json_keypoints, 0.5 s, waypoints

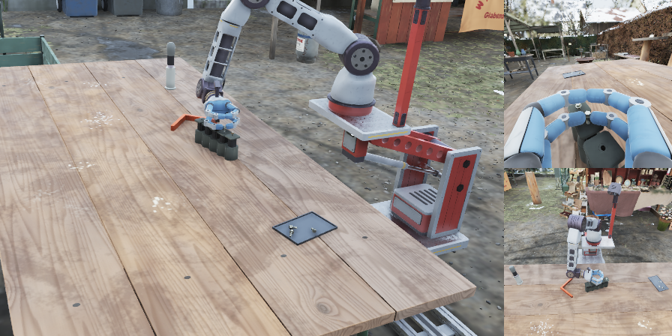R 810 38 872, 18 98 -11, 98 -18 -4, 0, tips 18 -7 130, 18 5 129, -18 10 131, -18 -12 131. Base. Camera 1531 1578 1544, -43 -79 -44, -89 44 7
{"arm": {"points": [789.2, -79.4, 885.4, 800.6, 39.8, 872.6, 820.2, 36.1, 871.9], "thumb": [18.4, -7.3, 129.5], "index": [18.4, 4.9, 129.4], "middle": [-18.4, 10.3, 130.6], "ring": [-18.4, -11.7, 130.7]}, "base": [0.0, 0.0, 0.000]}

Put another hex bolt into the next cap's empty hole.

{"arm": {"points": [789.1, -79.6, 879.9, 800.5, 39.8, 869.0, 820.2, 36.2, 868.2], "thumb": [18.4, -5.5, 128.6], "index": [18.4, 0.4, 126.6], "middle": [-18.4, 3.1, 126.7], "ring": [-18.4, -5.4, 126.8]}}
